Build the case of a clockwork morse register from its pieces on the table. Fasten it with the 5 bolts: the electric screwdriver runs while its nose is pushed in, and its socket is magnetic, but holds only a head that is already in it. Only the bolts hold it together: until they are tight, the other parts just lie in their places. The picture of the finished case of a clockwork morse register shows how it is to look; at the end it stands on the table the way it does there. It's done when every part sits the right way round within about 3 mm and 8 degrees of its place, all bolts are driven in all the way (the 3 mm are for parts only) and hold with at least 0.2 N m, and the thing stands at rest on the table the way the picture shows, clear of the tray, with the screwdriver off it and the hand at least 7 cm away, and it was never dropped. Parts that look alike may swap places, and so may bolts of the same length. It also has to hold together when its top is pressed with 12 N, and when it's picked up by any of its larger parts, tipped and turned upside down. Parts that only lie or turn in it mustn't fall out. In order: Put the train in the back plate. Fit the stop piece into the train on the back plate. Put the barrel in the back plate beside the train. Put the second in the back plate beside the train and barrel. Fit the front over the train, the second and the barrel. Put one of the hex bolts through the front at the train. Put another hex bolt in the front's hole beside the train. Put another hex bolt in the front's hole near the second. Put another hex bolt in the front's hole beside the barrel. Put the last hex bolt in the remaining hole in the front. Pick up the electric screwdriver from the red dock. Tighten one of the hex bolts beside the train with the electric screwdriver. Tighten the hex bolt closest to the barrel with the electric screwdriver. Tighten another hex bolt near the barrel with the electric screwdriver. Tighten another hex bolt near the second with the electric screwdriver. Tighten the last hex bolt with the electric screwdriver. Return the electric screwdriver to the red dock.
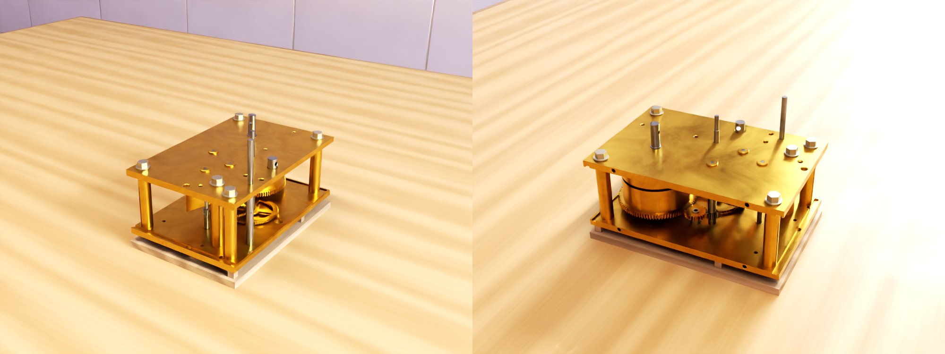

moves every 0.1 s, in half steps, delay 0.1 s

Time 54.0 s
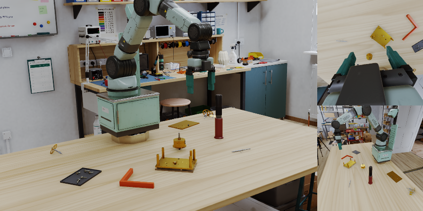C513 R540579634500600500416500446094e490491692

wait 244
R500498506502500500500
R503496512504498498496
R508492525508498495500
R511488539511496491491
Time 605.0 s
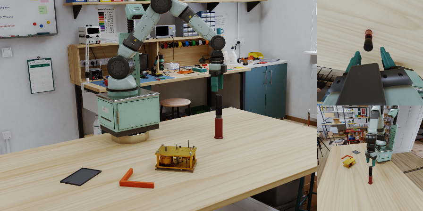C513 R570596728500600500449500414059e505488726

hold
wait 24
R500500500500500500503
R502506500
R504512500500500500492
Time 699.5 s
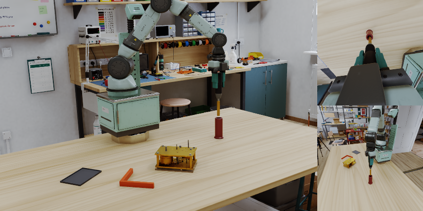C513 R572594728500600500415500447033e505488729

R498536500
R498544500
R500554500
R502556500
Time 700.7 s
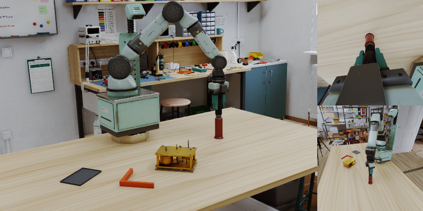C513 R572620728500600500416500447033e518500728

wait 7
R500500500500500500514
R500500500500500500513
hold
hold
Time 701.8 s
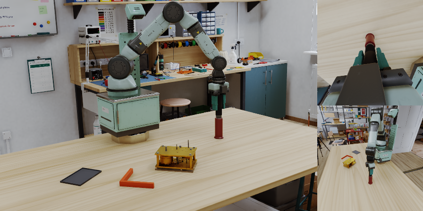C513 R572621728500600500415500447045e519500728

hold
R500494500
R500486500500500500505
R500470500
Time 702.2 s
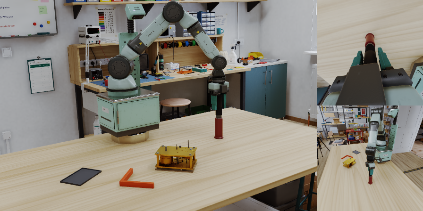C513 R572620728500600500415500447046e518500728

R500452498500500500510
R500436498
R500426498500500500503
R500428500
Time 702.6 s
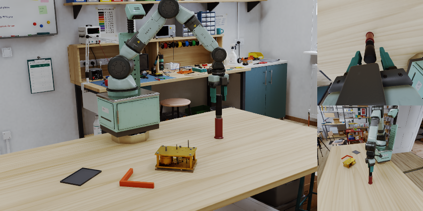C513 R572609728500600500416500447059e513495728

R500440500
R500458500
R500472500
R500486500
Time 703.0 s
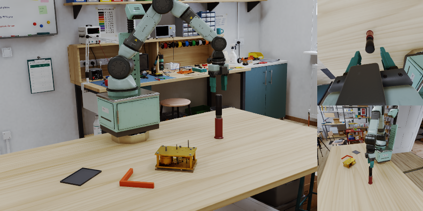C513 R572597727500600500415500447059e507489728

R500496500500500500504
hold
hold
R500500500500500500497
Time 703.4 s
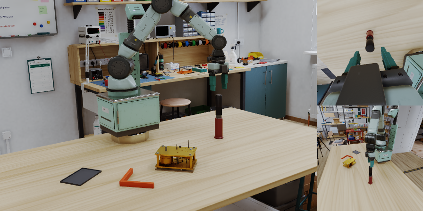C513 R572596727500600500415500447063e506489729

hold
hold
hold
hold
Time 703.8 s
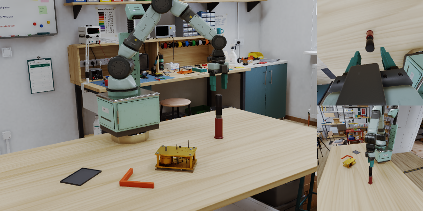C513 R572596727500600500416500447060e506489729

hold
hold
hold
hold
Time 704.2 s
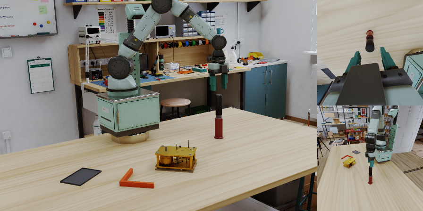C513 R572596727500600500415500447060e506489729

hold
hold
hold
hold
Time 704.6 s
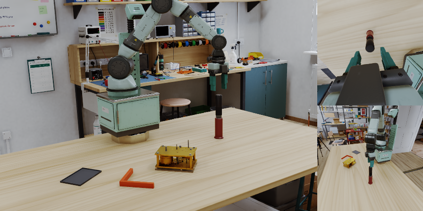C513 R572596727500600500415500447060e506489729

done
